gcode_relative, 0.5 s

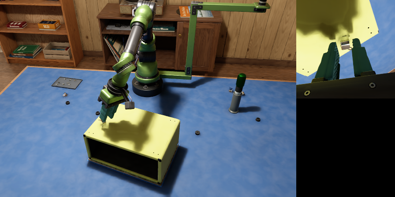R 468 -85 199, 4 -36 -93, 81 -54 24, 25. Camera 1140 166 814, -78 -11 -61, -13 99 -1

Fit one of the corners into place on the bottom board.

G91 G1 X-0.7 Y-6.1 Z-25.7 A0.0 B0.0 C1.8 S24.8
